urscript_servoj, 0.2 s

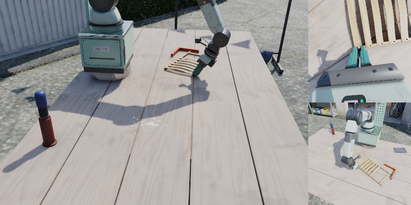R joints 1 67 0 86 13 55 13, 432 9 22, -45 20 -87, 41 91 0, 11. Camera 402 -1425 634, -11 87 -48, 99 13 0
servoj([0.0123, 1.1698, 0.0032, 1.4999, 0.2348, 0.9620, 0.2247])
rq_move(224)

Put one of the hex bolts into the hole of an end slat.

servoj([0.0122, 1.1699, 0.0032, 1.5001, 0.2347, 0.9606, 0.2244])
rq_move(197)
